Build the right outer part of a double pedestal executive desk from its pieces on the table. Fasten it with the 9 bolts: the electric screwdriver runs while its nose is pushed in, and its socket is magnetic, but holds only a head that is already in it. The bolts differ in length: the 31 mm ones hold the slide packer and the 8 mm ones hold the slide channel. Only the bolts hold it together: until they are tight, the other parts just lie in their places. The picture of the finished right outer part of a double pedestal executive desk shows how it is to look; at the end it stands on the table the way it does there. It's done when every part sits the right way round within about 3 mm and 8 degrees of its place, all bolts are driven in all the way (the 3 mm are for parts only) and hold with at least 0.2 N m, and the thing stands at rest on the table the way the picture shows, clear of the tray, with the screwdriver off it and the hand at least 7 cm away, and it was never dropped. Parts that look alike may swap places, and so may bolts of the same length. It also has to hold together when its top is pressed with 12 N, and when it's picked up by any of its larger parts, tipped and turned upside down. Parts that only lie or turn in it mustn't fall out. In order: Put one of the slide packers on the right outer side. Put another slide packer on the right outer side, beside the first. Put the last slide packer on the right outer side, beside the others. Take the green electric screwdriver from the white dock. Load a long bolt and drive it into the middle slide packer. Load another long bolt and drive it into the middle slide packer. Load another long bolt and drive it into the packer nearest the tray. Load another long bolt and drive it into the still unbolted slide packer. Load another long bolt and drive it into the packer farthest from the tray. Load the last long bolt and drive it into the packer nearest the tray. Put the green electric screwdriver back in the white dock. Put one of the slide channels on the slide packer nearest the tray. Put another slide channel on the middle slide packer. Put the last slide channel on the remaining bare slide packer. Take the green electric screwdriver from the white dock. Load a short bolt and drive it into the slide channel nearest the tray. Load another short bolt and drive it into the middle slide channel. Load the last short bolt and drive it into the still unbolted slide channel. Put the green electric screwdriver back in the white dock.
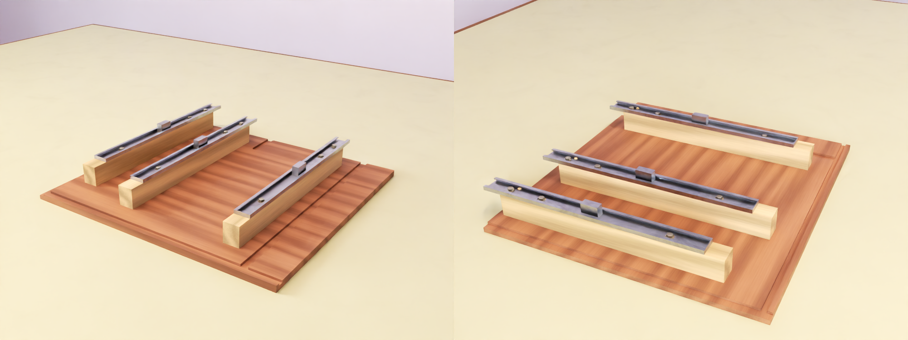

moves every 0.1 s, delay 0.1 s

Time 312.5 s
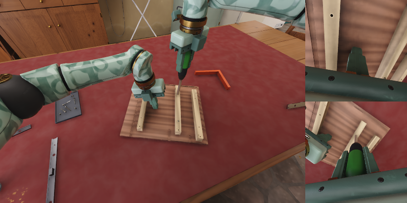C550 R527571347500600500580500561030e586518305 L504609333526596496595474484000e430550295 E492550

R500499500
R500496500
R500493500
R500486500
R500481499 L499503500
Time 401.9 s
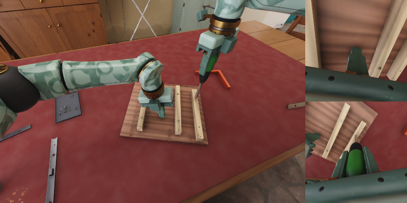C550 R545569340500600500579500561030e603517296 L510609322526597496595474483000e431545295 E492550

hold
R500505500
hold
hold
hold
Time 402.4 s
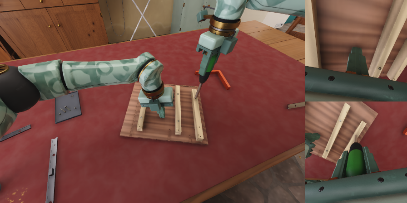C550 R545570340500600500579500561030e603518296 L510609322526597496595474483000e431545295 E492550

hold
hold
hold
R501505501
hold
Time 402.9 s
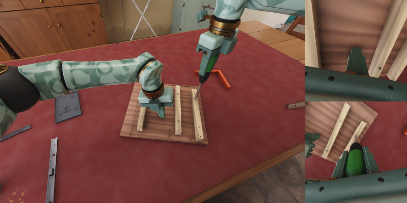C550 R545570340500600500579500561030e603518296 L510609322526597496595474483000e431545295 E492550

hold
hold
hold
hold
hold
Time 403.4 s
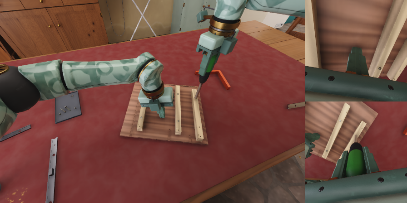C550 R545570341499600499579501561030e603518296 L510609322526597496595474483000e431545295 E492550

hold
R500505500
hold
hold
hold
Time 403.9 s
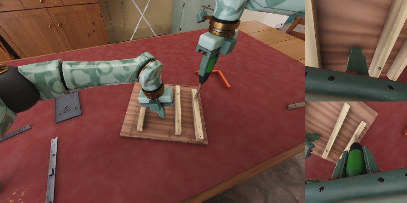C550 R545570341500600500579500561030e603518297 L510609322526597496595474483000e431545295 E492550

hold
hold
hold
R501505500
hold
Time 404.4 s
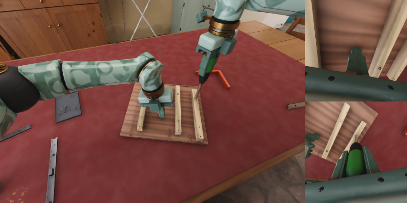C550 R545570340500600500579500561030e603518297 L510609322526597496595474483000e431545295 E492550

hold
hold
hold
hold
R500505501
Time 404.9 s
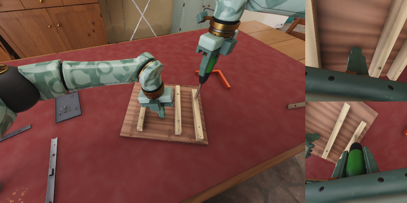C550 R545571340499600500579501561030e603518296 L510609322526597496595474483000e431545295 E492550

hold
hold
R501504500
hold
hold
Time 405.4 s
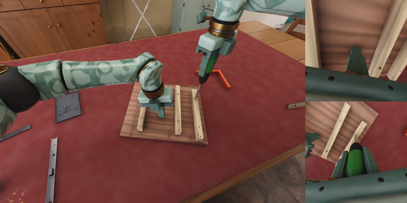C550 R545571341500600499579501561030e603518297 L510609322526597496595474483000e431545295 E492550

hold
hold
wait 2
Re501515503
hold
hold
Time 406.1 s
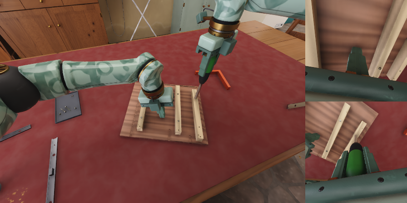C550 R545571341500600500579500561030e603521297 L511609322526597496595474483000e432545295 E492550

hold
hold
hold
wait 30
R501502500
R500500500
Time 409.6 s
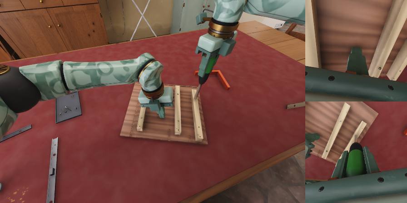C550 R545571341500600500579501561030e603522298 L510610323526597496595474483000e432546295 E492550

R500498500
R500495501
R501491501
R500483500
R500479499 L499501499
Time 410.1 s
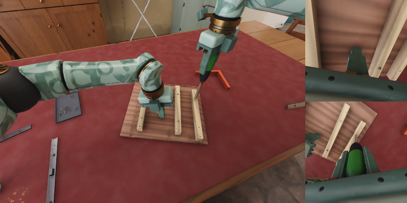C550 R545568341500600499580500561030e603521297 L510609322525597495595474484000e431545295 E492550

R500478499 L499496500
R500478499 L499488500
R500478499 L500478499
R500482499 L498474499500499500514
R500488499 L491476500500497501508
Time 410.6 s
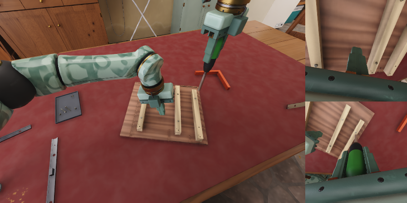C550 R545558341500600500580500561030e601515296 L510605322525597495595474484000e431542295 E492550

R500493499 L481481501499493502500
L468488503497488503500
L456494504496484504500
L448499505496481505500
L445502505497480505500
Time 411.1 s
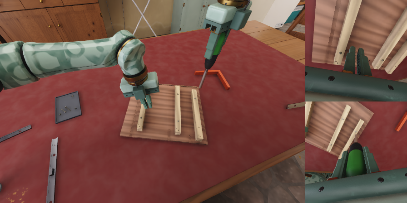C550 R546555341500600500580500561030e601513296 L494596324522598496598479505006e420536293 E492550

L441503506497479506500
L440504507496479506500
L442503506497479505500
L443503504498480505500
L442501503498480505500
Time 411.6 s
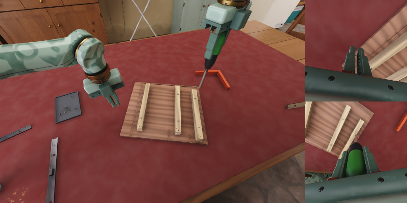C550 R546555341500600500580500561030e601513296 L463598327514599498590488543006e401535285 E492550

L442501504498479506500
L440502504499478506500
L441503505499478505500
L443503506499479505500
L449505505500481505500
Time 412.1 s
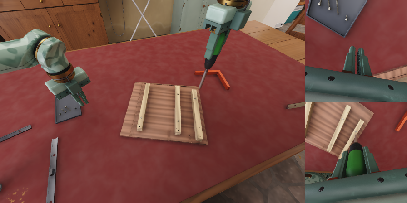C550 R546555341500600500580500561030e601513296 L432599330506600499567497575006e387534274 E492550

L459509503500485504500
L469513502500489503500
L482517500500494502500
L492517499500497501500
L497512499
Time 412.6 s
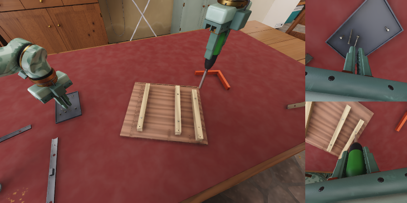C550 R546555341500600500580500561030e601513296 L415606331501600499549500587006e382536269 E492550

L499507500501500501500
hold
hold
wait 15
L500500499500501500503
L498501500500504500500
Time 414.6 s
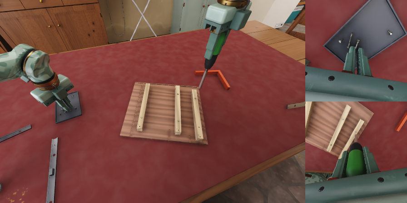C550 R546555341500600500580500561030e601513296 L414608331500600500549500587006e382538269 E492550

L496503502500506500500
L496505502500505500500
L497506501500504500500
L498505500
L499503500
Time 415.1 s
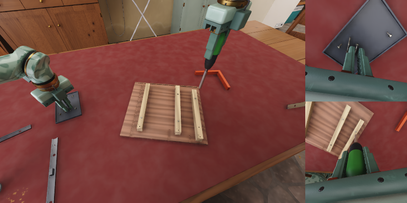C550 R546555341500600500580500561030e601513296 L413611332500600500556500583008e382539269 E492550

hold
hold
hold
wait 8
L500502500500500500492
hold
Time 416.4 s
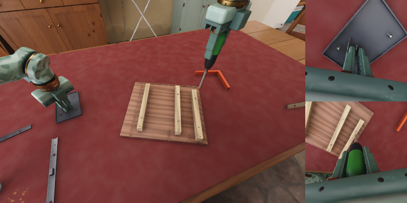C550 R546555341500600500580500561030e601513296 L413611333500600500556500583008e382539270 E492550

hold
L499502499
hold
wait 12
R498499499
R493498497499502502500 L499500499
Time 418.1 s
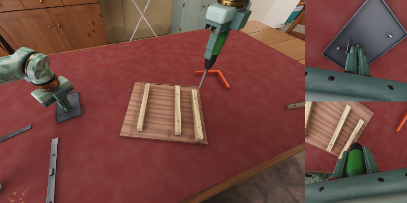C550 R545555341500600500580500561030e601513296 L413611333500600500556500583002e382539269 E492550

R486497494499504505500 L499497499
R474495489498508510500 L499488499
R462493483497512514500 L500477499
R452492478495515517500 L502470499500503499500
R443492475493517520500 L504468498500506498500
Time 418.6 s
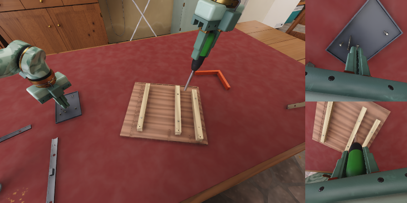C550 R532553335484599497586516548030e600516298 L413605332500600500557500582002e381537269 E492550

R441492474491518521500 L508474496501512496500
R443491475491517520500 L512482494502518494500
R442491476490516520500 L515489493503524492500
R443492477488515519500 L518493492504528491500
R450499481490512516500 L519496491505529491500
